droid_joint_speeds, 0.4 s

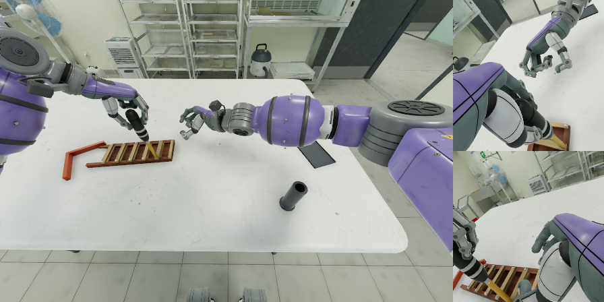R joints 110 24 -100 89 51 -10 101, 559 153 904, -21 85 -49, 97 24 0, 29, tips 16 16 107, 16 77 107, 7 43 74, -10 40 66. L joints 75 51 -18 99 82 -89 -21, 531 262 953, -2 -6 -100, -65 76 -3, 22, tips 15 -25 125, 24 -62 125, 6 -61 125, -10 -43 56. Torso joints 362. Base. Head 0 50. Camera 183 0 1237, 64 0 -77, 0 -100 0

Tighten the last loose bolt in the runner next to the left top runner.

[0.00, 0.00, 0.00, 0.00, 0.00, 0.00, 0.00, 0.70, 0.000, 0.000, 0.000, 0.000, 0.000, 0.000, 0.000, 0.000, 0.000, 0.000, 0.000, 0.000, 0.00, 0.00, 0.00, 0.00, 0.00, 0.00, 0.00, 0.93, 0.000, 0.000, 0.000, 0.000, 0.000, 0.000, 0.000, 0.000, 0.000, 0.000, 0.000, 0.000, 0.000, 0.000, 0.000, 0.000, 0.00, 0.00]
